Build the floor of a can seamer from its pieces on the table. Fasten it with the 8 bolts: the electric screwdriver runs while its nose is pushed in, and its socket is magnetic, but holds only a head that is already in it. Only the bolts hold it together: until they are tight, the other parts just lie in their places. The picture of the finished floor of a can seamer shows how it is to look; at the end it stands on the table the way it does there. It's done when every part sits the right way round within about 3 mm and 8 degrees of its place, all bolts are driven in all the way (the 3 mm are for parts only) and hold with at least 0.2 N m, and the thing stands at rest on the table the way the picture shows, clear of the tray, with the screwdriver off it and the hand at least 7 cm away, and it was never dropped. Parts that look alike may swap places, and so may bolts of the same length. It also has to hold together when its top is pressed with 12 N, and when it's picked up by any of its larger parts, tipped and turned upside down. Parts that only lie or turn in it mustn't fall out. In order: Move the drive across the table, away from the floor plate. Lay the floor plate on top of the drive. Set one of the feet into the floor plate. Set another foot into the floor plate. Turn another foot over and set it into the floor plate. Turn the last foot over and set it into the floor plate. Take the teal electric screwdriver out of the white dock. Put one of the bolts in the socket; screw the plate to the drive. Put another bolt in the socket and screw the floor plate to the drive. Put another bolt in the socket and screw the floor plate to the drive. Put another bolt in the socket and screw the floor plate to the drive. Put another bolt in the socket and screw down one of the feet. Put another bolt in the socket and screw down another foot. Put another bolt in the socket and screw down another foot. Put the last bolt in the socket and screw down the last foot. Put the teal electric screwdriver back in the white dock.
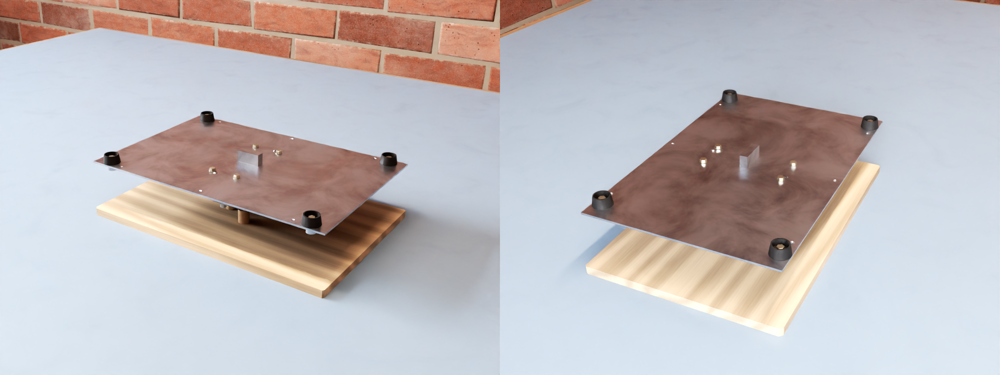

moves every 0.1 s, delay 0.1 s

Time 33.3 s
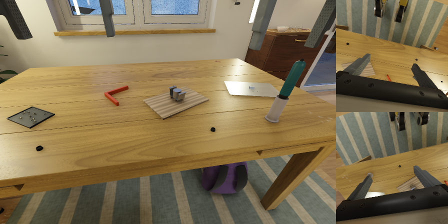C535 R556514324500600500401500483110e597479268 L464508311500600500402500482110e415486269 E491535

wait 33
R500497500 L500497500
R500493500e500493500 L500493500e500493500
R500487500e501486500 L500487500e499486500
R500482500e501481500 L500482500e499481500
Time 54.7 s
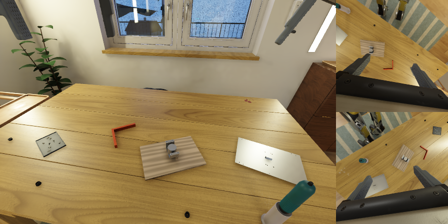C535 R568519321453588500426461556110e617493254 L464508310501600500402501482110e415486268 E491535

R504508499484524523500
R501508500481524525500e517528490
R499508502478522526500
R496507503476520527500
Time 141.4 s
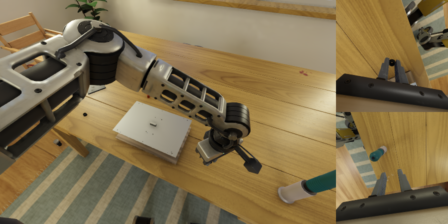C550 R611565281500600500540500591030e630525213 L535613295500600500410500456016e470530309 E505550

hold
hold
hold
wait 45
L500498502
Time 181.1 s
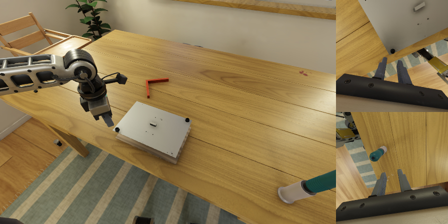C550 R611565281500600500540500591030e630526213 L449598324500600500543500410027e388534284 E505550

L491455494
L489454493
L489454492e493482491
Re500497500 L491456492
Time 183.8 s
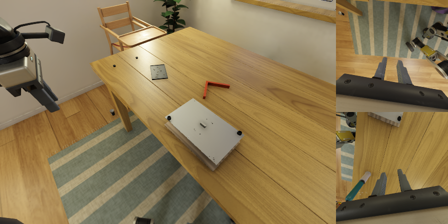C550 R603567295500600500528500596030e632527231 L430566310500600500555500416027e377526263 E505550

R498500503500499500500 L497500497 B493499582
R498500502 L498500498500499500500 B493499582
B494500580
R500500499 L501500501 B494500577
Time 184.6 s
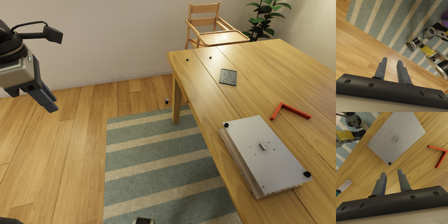C550 R603566294500600500529500596030e632527230 L430566311500600500554500416027e377526264 E505550

R506500492500502500500 L508500506500503500500 B496500552
R506499490500503500500 L508500507500503500500 B496500545
R508500488500504500500 L510500507500503500500 B497500537
R509500488500503500500 L511500507500503500500 B498500529
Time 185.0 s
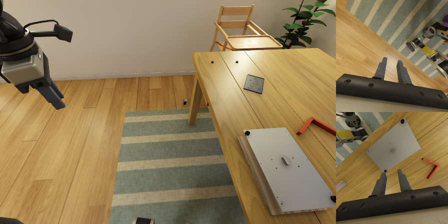C550 R606566290501600500533500594030e632527225 L434566314500600500551500414027e379526269 E505550

R508500487500503500500 L512500508500504500500 B498500521
R508500486500504500500 L513500508500504500500 B499500512
R509500485500504500500 L513500508500504500500 B501500504
R509500487500504500500 L513500508500503500500e508496513 B506500500
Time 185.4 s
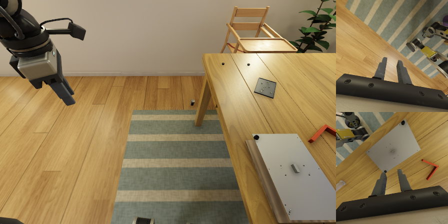C550 R610566284501600500538500592030e631526217 L439566317500600500546500411027e382526275 E505550

R506500491e498501488 L509500506500502500500 B513500501
R502501496 L504500504 B522500502
B530500503
R500500502 L500500501 B538500503
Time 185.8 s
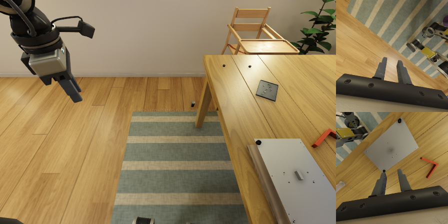C550 R611566281501600500540500592030e631526214 L442566319500600500544500410027e384525278 E505550

R500500502 B544500504
L499501500 B550500504
R499501502 B555500505
L499500500 B560501505
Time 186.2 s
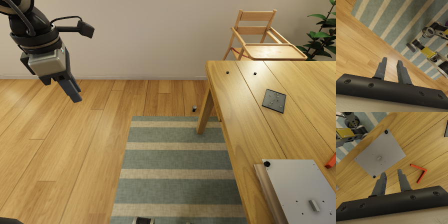C550 R611566282501600500540500592030e630526211 L441566318500600501544500410027e383525275 E505550

L499500500 B564501506
R500500501 B567500506
R500500501 B569500506
B571500506
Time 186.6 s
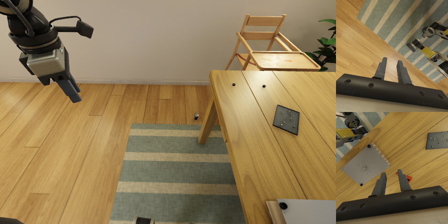C550 R611566282501600500540500592030e631526215 L441566318500600500544500410027e383525277 E505550

B571501506
B570501506
B568500506
L500500499 B566500506
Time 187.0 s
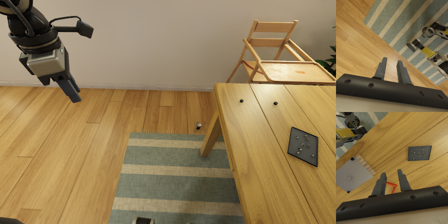C550 R611566282501600500540500592030e631526214 L441566318500600500544500410027e383525277 E505550

B563500505
L500500500 B558500505
R500499499 B553500505
B547500504
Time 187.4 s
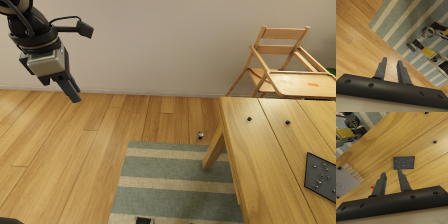C550 R611566282501600500540500592030e631526214 L441566318500600500544500410027e383525277 E505550

R500500498 B541500503
L501500500 B534500503
R500500498 B526501502
B519500502
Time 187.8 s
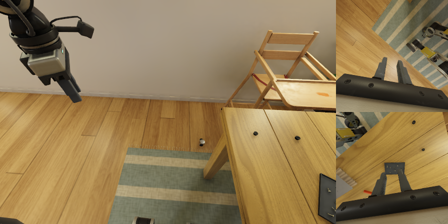C550 R611566282501600500540500592030e630526214 L441566318500600500544500410027e383525277 E505550

R500499498 L500499500 B511500501
R501500498500501500500 L501499500500501500500
R502500497 L502499500
hold
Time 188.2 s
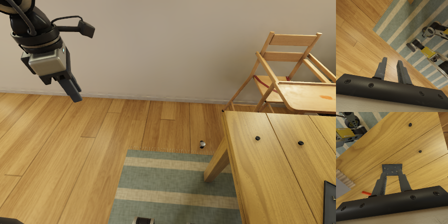C550 R611566281501600500541500591030e630526213 L442566319500600500543500410027e384525278 E505550

R500500500
hold
hold
hold
hold
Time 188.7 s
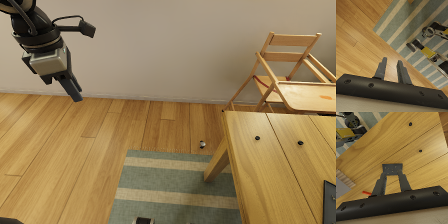C550 R611566281501600500541500591030e630526213 L442566319500600500543500410027e384525278 E505550

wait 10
R500501501
R503507505500501500500
R506514510500503500500
R512524517500505500500
R517532523500506500500
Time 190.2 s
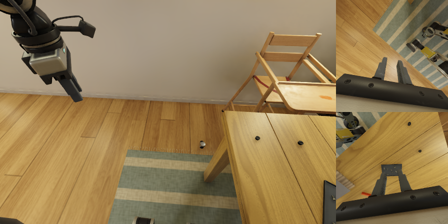C550 R613570284500600500543500590030e631526216 L442566319500600500543500410027e384525278 E505550

R519537526500506500500
R519538527500506500500
R519540530501507500500
R519541532501507500504
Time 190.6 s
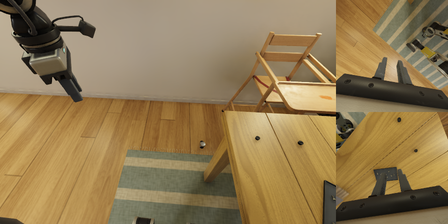C550 R621586296500600499552501586030e632529227 L442566319500600500543500410027e384525278 E505550

R519540532501507500500
R519539530501507499500
R519538529501507499497
R519537529500507500500
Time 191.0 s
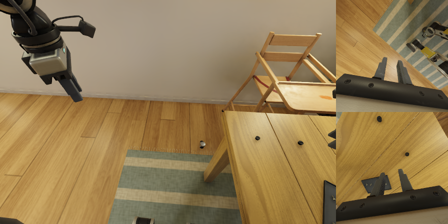C550 R629604309500600499560500580034e631534241 L442566319500600500543500410027e384525278 E505550

R517536529500507500500
R515535527501506499500e489514534
R510529518501505499500
R505521510
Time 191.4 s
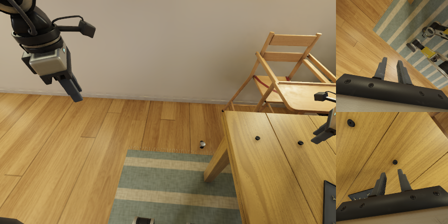C550 R636619320500600499568501574031e626541254 L442566319500600500543500410027e384525278 E505550

R502513503501502500500
hold
hold
hold
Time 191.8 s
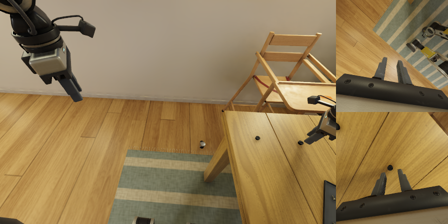C550 R637624322500600500570500572031e625542256 L442566319500600500543500410027e384525278 E505550

hold
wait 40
R500501500498499497500
R500502500494497491500
R499503500488495484500
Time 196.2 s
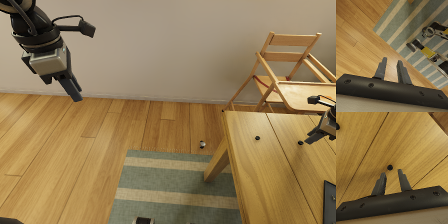C550 R637624322504600498569499573031e625542258 L442566319500600500543500410027e384525278 E505550

R499504499483494478500
R499505499480493474500
R500503501478493473500
R500502501479494476500
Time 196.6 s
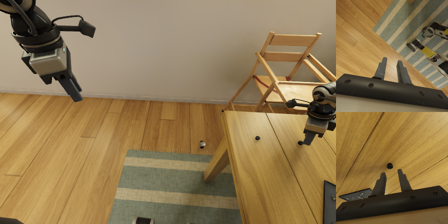C550 R636626321537589475561497579031e615546273 L442566319500600500543500410027e384525278 E505550

R499501501483495481500
R499501500489497487500
hold
R500500500
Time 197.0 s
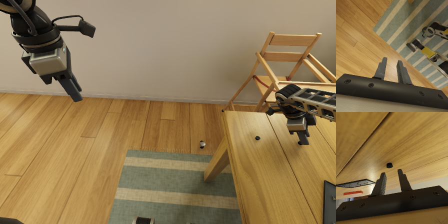C550 R636626322559570461556500583031e605551281 L442566319500600500543500410027e384525278 E505550

R500500500500500500500
hold
hold
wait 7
R500502499
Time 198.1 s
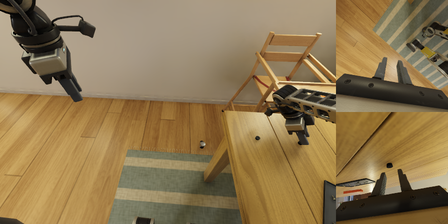C550 R636626322559570461556500583031e605551281 L442566319500600500543500410027e384525278 E505550

R499506498
R499509499
R499509500
R500508500
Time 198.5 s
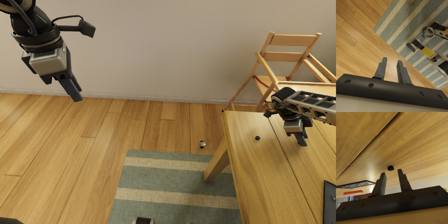C550 R636629321559570461556500583031e604552282 L442566319500600500543500410027e384525278 E505550

R500506500
R500504500
R500502500500500500469
hold
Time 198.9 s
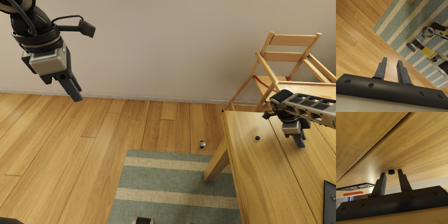C550 R636631321559570460556500583029e602554282 L442566319500600500543500410027e384525278 E505550

hold
R500500500
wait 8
R500500500501500501500
R499499501507502504500
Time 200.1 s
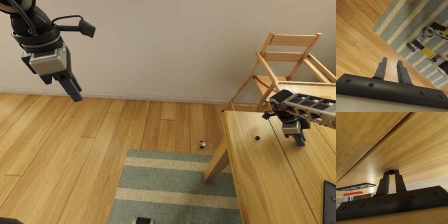C550 R636631321559571461556500583016e603554282 L442566319500600500543500410027e384525278 E505550

R498498502514504507500
R498497502521506512500
R499497502526508517500
R500497500528510520500
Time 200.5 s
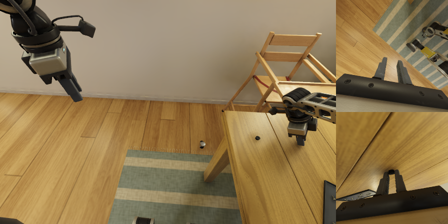C550 R635630322543588480564487576016e616547270 L442566319500600500543500410027e384525278 E505550

R501498499527511522500
R501498499526511523500
R500499499525512525500
R499500498524512526500
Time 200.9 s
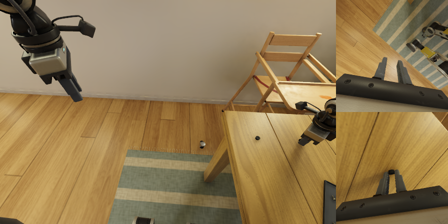C550 R635629322509599512580486558016e627543251 L442566319500600500543500410027e384525278 E505550

R499501498521510525500
R501501499516508520500
R502500499511506514500
R501500499505503507500
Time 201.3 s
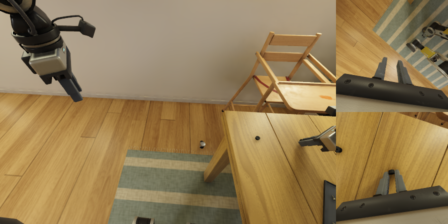C550 R635629321483592536589499545016e630542241 L442566319500600500543500410027e384525278 E505550

hold
hold
R500500500500500500500
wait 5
R501501500
R501503500
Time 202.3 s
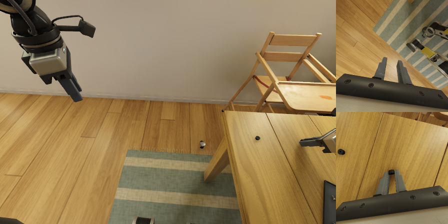C550 R635630321481591537590500545016e630542241 L442566319500600500543500410027e384525278 E505550

R501505500
R501505500
R500504500
hold
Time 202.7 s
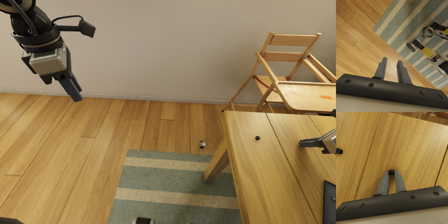C550 R636631321481591537590500545016e629543242 L442566319500600500543500410027e384525278 E505550

R500501500
R500501500
R500501500500500500516
hold
hold
